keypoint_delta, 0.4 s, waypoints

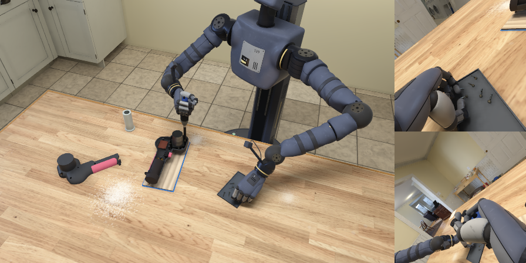R 13 752 897, 89 4 -45, -44 -8 -89, 0, tips 36 65 102, 20 39 68, 5 37 69, -9 32 68, -21 29 65. L 165 1010 671, -19 98 7, 67 8 73, 3, tips 17 -34 106, 18 -61 108, 6 -43 74, -10 -40 66, -22 -39 59. Base. Camera 1016, 0 70 71, 100 0 0

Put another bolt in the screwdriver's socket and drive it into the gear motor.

R500498500501503500501503500t498505496i500506486m499507484r500507479l500511484 L500510499499499500498499501t500500500i500500500m500500500r500500500l500499500 B500500500
